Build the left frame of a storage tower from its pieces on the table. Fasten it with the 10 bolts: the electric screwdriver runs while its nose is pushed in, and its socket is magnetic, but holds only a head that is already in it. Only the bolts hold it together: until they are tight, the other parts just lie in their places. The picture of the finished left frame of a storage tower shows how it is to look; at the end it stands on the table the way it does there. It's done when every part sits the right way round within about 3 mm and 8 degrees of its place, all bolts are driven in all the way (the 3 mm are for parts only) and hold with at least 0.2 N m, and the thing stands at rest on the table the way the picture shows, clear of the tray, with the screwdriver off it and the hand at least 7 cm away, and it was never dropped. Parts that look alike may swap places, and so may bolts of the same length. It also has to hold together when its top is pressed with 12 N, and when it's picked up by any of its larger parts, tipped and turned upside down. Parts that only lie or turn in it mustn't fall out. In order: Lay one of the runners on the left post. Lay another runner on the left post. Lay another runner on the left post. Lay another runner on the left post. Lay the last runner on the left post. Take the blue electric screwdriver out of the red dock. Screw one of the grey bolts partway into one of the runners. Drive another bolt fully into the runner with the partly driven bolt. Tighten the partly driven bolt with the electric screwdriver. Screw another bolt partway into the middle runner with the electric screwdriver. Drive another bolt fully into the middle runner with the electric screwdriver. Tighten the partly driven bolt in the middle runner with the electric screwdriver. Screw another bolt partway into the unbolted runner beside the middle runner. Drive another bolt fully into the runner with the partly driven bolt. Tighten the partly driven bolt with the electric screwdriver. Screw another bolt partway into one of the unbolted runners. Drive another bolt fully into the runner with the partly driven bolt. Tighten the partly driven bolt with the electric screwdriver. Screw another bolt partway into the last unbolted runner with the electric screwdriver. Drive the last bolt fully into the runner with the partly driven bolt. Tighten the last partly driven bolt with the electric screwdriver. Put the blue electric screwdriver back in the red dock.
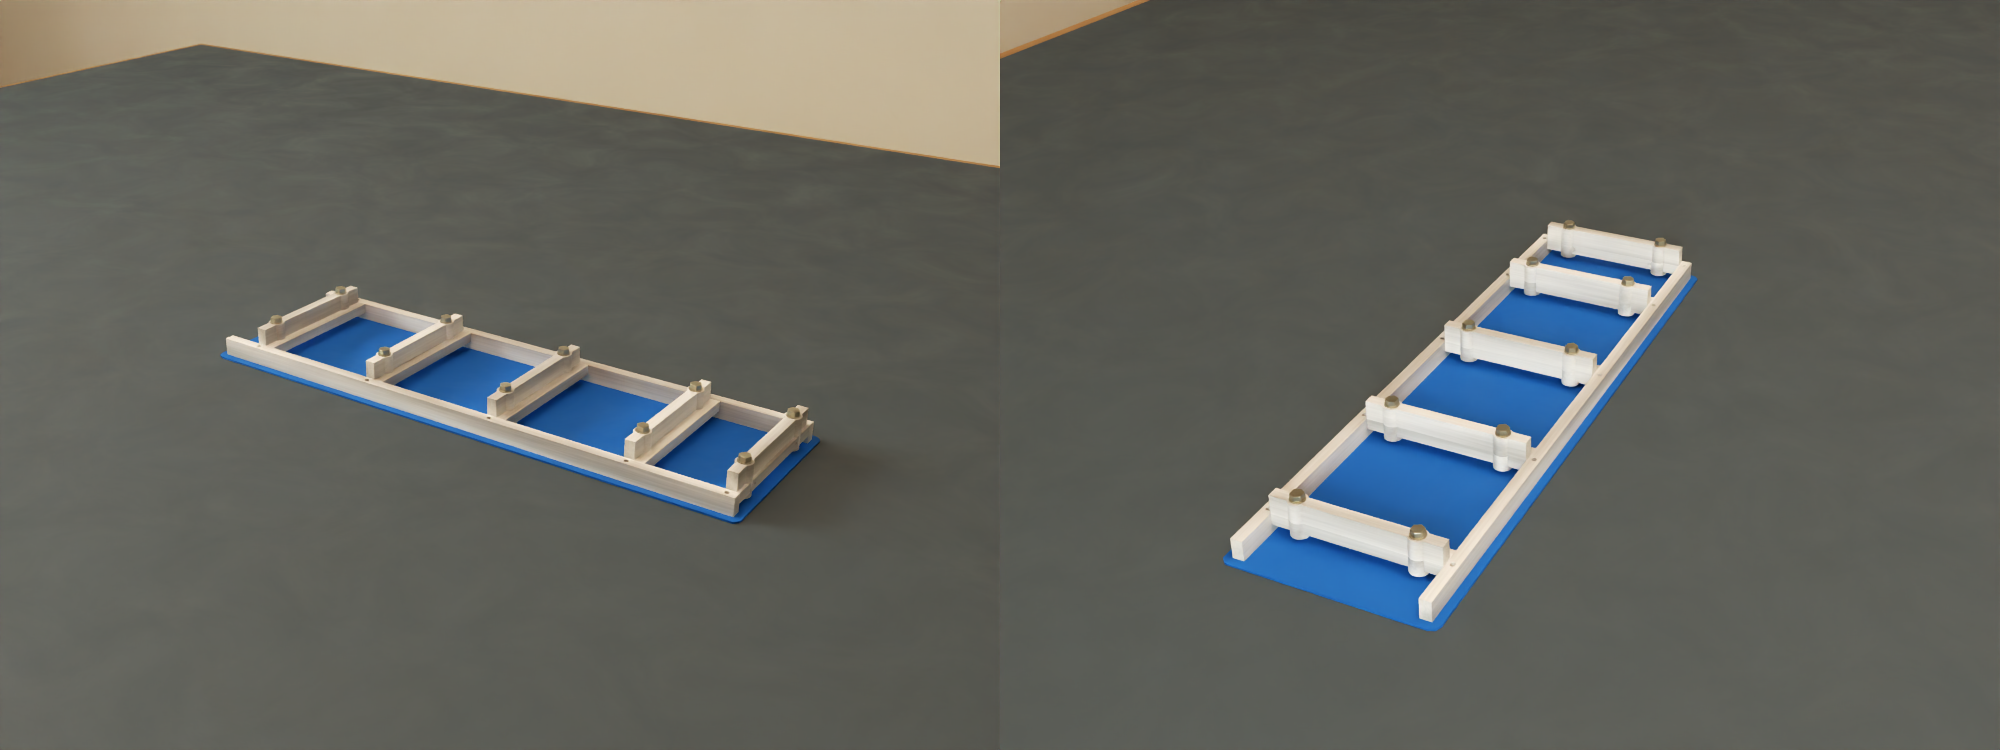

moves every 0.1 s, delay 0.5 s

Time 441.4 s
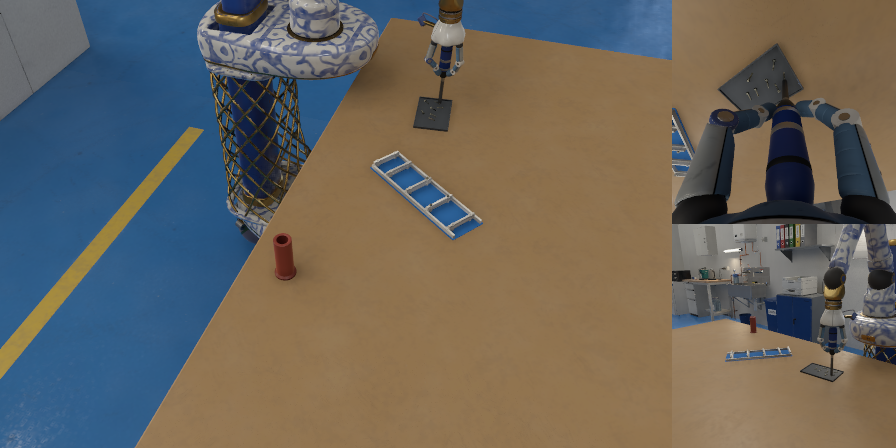C544 R577730636502600499598498520020t500482645i519512645m488508646e532602656

R501500499500519500500t501528482
R501500500500518500500t501528482
R501500500500518500500t501528482
R501500501500519500500t501528482
R500501500500519500500t501529482
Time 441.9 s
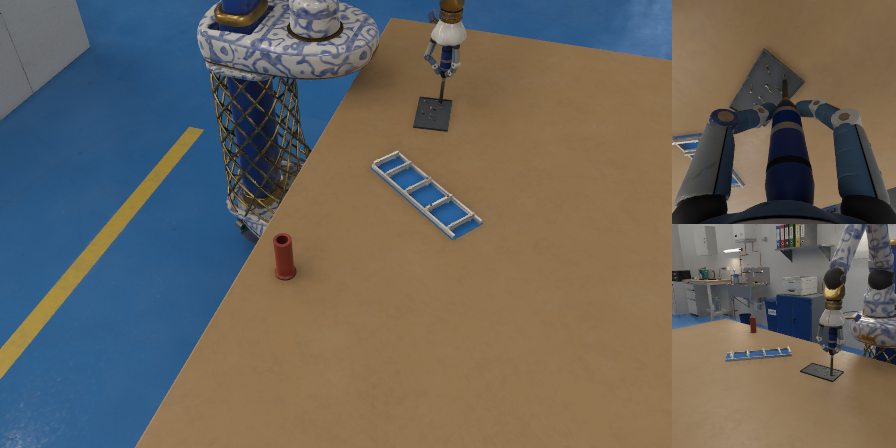C544 R577730636501600498599499487020t500482645i519512645m488508646e534602659

R500500500500519500500t501529482
R500500500500519500500t501528481m530481474
R501501501500518500500t501528481
R501500501500518500500t501528481
R501500500500519500500t501528482
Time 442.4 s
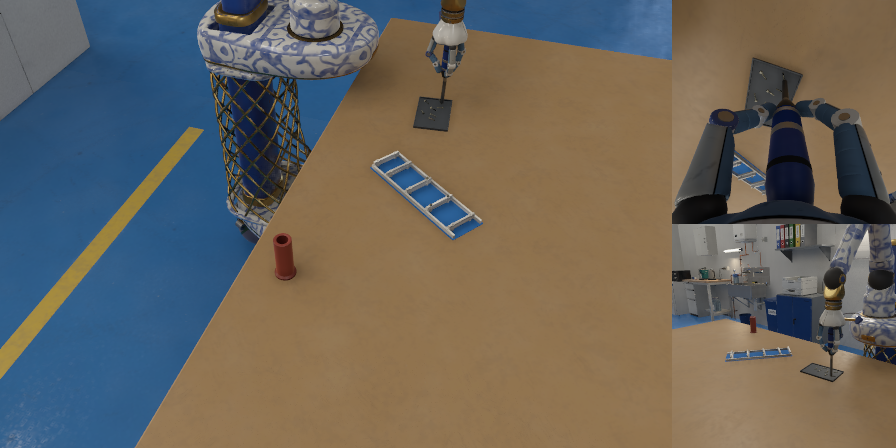C544 R578730636500600498589499454020t500482645i519512645m488508646e535603661

R501500500500519500500t501529482
R501500500500519500500t501529482
R501501501500518500500t501529482
R501500501500518500500t501529482
R500500501500519500500t501529482
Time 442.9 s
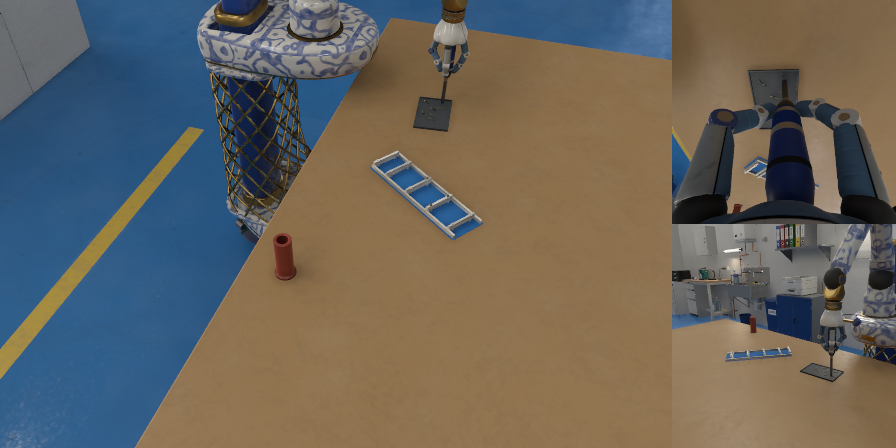C544 R578730637499600498568499427020t500482645i519512645m488507646e537603664

R501501500500519500500t501529482
R501500500499519500500t501529482
R501500500499519500500t501529482
R501501501500518500500t501529482
R501501501500514500500t501529482
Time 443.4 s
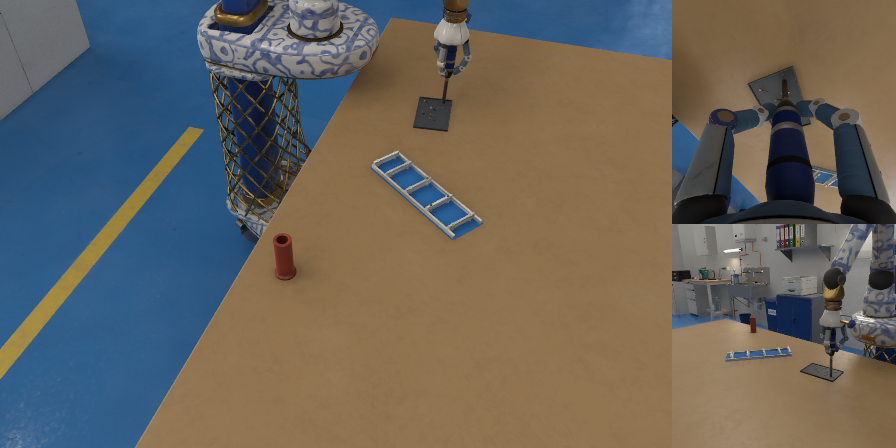C544 R579730637498600499540499408020t500482645i519512645m488507646e538604667

R500500500500510500500t501528482
R500500500t501529482
Rt501529482
Rt501529482
Rt501529482
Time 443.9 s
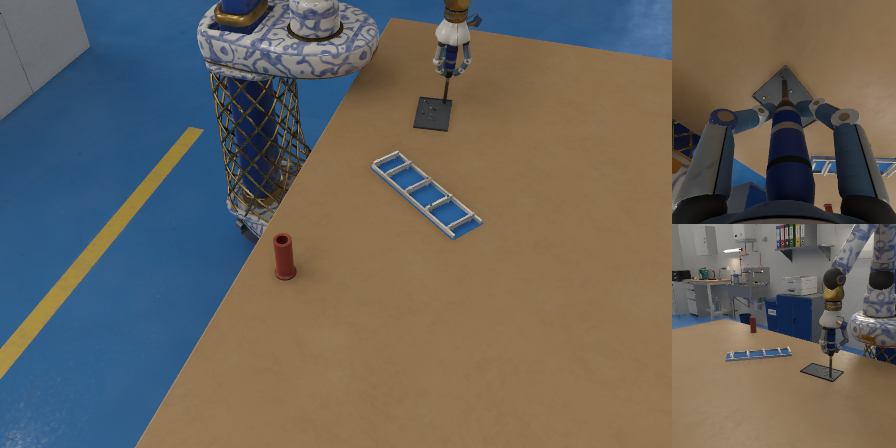C544 R579730637498600499508499400020t500482645i519512645m488507646e540605670

Rt501529482e497497489
Rt501529482
Rt501529482
Rt501529482
Rt501529482
Rt501529482
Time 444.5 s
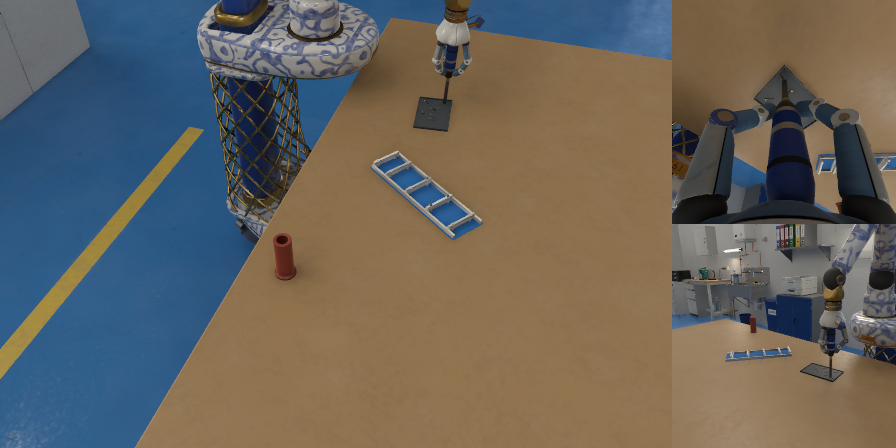C544 R579730637498600499501499400020t500482645i519512645m488507646e540606671

Rt501529482
Rt501529482
Rt501529482
Rt501529482
Rt501529482
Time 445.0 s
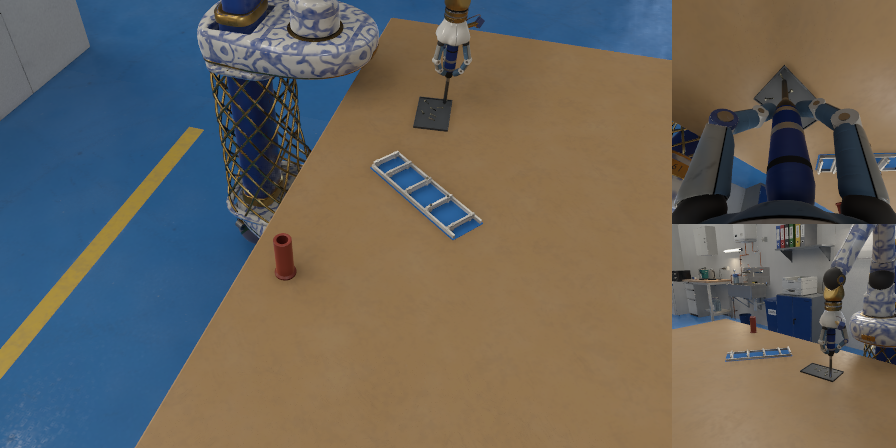C544 R579730637498600499502499400020t500482645i519512645m488507646e539605668

Rt501529482
Rt501529482
Rt501529482
Rt501529482
Rt501529482
Rt501529482
Rt501529482
R500500500500502500500t501529482
R500500500500506500500t501529482
R500500500500510500500t501529482
R500500501500514500500t501529482m530482475
R500500501500516500500t501529482
R500500500499517500500t501528482
R501500500499518500500t501529482
R501500501500518500500t501529482
R501500501500515500500t501529482
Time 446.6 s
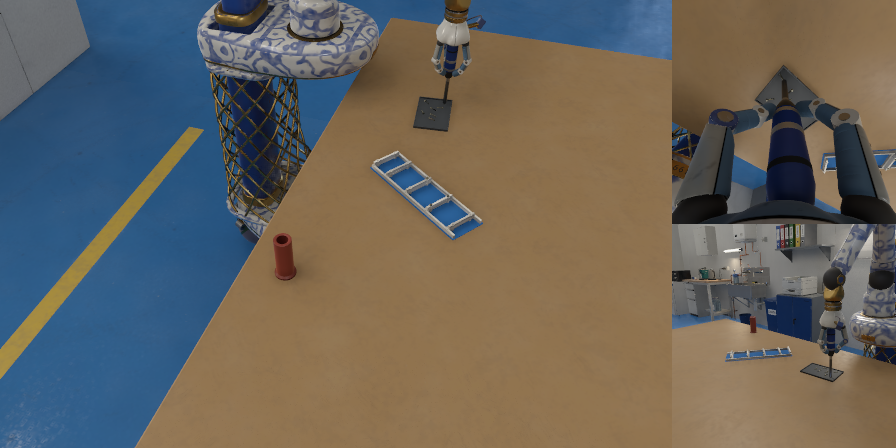C544 R579730637498600499494499400020t500482645i519512645m488507646e539605669

R502500502500511500500t501528482
R503500502500507500500t501528482
R503500502t501529482
R502500501500501500500t501529482
R501500501t501528482
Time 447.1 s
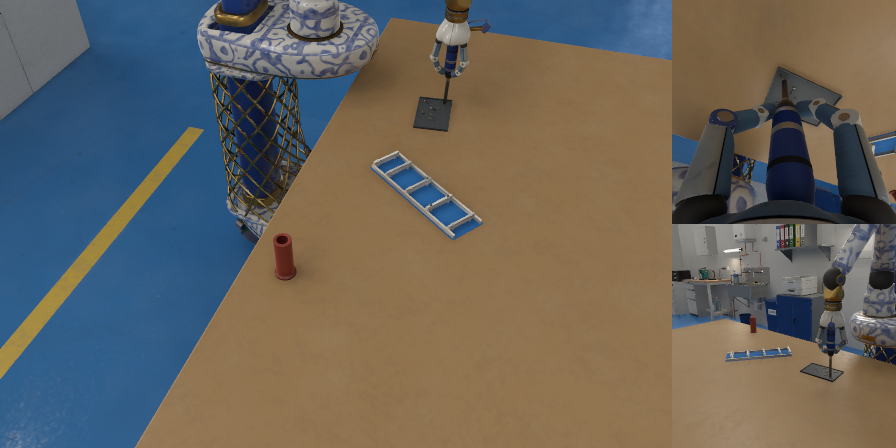C544 R580730638497600500464499407020t500482645i519512645m488508646e541606671

Rt501528482
Rt501529482
Rt501529482
Rt501528482e498499496
R500499500t501528482
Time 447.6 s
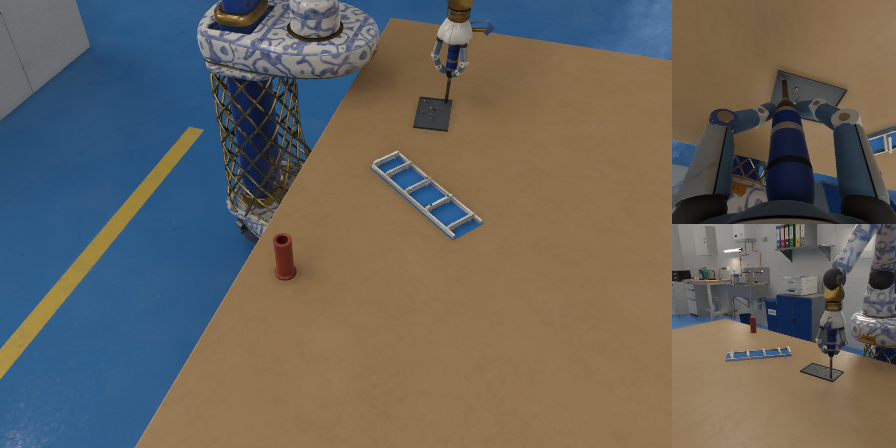C544 R581730638497600500453499412020t500482645i519512645m488508646e541607673

R500498500500500499500t501528482
R498496499501499498500t501529482
R496495497502498497500t501529482
R492495494504497493500t501529482
R487498492507495489500t501528482
R482500488509492484500t501528482
